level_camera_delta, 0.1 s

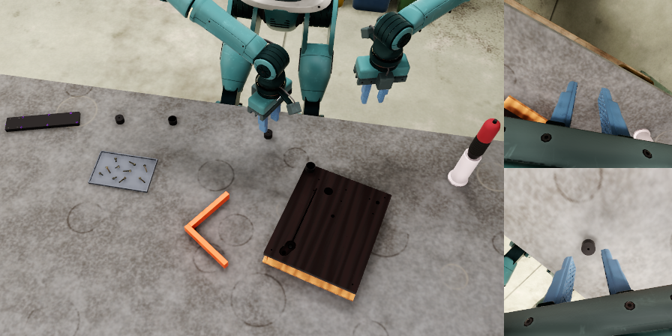R 47 1010 786, 1 100 0, -64 0 -77, 35. L 293 939 805, 0 100 1, 100 0 10, 29. Base. Camera 1830, 0 84 54, 100 0 0

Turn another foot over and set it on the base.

R501516501500500501500 L500500500
